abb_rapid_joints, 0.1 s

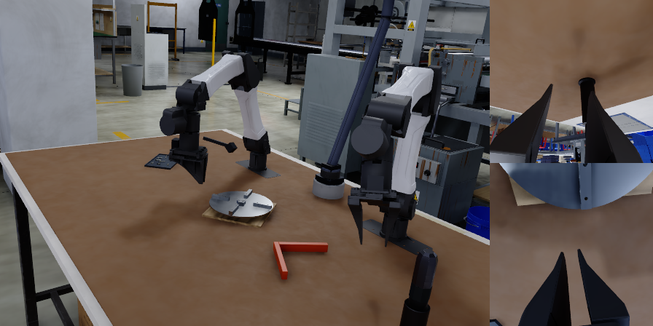R joints 19 24 88 67 90 67, 391 -142 66, 2 0 -100, 73 68 1, 16. L joints -22 -3 107 51 102 10, 349 445 131, 31 35 -88, -59 80 11, 43. Camera 1032 922 531, -57 -76 -31, -81 58 6
T_ROB_R: MoveAbsJ [19.4,24.1,87.7,67.2,90.4,66.5], vmax, fine, tool0;
T_ROB_R: g_MoveTo 15.8;
T_ROB_L: MoveAbsJ [-21.6,-3.2,107.0,50.9,102.4,10.5], vmax, fine, tool0;
T_ROB_L: g_MoveTo 42.6;

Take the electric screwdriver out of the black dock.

T_ROB_R: MoveAbsJ [13.5,23.5,88.4,66.7,90.7,57.3], vmax, fine, tool0;
T_ROB_L: MoveAbsJ [-22.0,-2.8,105.0,45.3,108.6,15.1], vmax, fine, tool0;
T_ROB_L: g_MoveTo 48.5;
